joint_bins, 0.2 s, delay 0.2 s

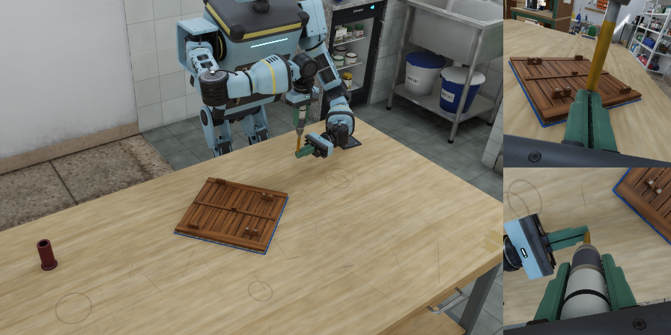R joints 109 25 -82 104 -90 98 79, 448 -71 269, 2 0 -100, 2 -100 0, 31. L joints 46 20 -48 87 -65 45 -84, 450 -63 127, 5 -100 -6, -100 -5 0, 2. Torso joints 459. Base. Camera 1628 -1096 1143, -67 47 -57, 56 83 3

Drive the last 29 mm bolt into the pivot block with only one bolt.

128 128 128 127 128 128 127 3 128 128 128 128 128 128 128 0 128 128 128 128
